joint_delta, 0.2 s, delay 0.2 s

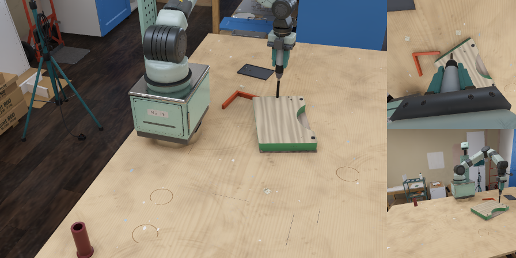R joints -91 60 -70 110 66 63 88, 328 289 954, 1 0 -100, 99 -10 1, 32. Camera 557 -1236 1749, -30 76 -58, 94 34 -5

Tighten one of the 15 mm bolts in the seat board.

R502500501498499502502468
